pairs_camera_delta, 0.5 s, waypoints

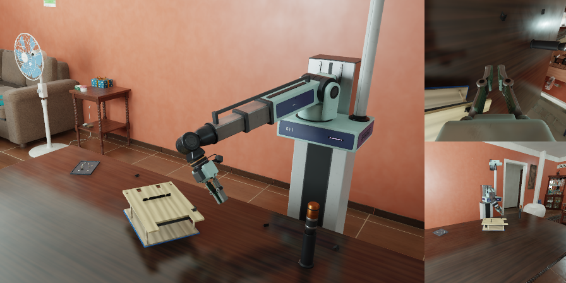R 32 200 1419, 52 85 1, 63 -38 -67, 10. Base. Camera 792, 3 -94 -35

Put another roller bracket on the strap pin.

position x=+47 y=+17 z=+4 rotation rx=-17.6 ry=-40.4 rz=-7.8
